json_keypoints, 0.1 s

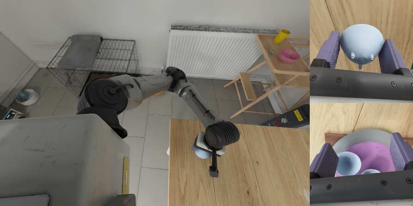R 351 -514 116, -1 46 -89, 91 38 18, 88. L 383 131 73, -3 -12 -99, -89 46 -3, 66. Base. Camera 166 66 627, 4 50 -87, 100 -8 0
{"right": {"points": [352.1, -568.7, 222.3, 301.6, -534.4, 105.7, 399.7, -493.2, 125.6]}, "left": {"points": [386.6, 145.3, 191.8, 344.9, 150.7, 71.4, 421.6, 110.7, 74.2]}, "base": [0.0, 0.0, 0.000]}

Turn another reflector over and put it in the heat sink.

{"right": {"points": [349.5, -559.4, 227.9, 305.6, -495.7, 121.4, 410.2, -478.6, 143.5]}, "left": {"points": [398.2, 119.9, 205.9, 356.7, 111.8, 86.5, 426.0, 70.8, 92.5]}, "base": [0.0, -0.1, 0.000]}
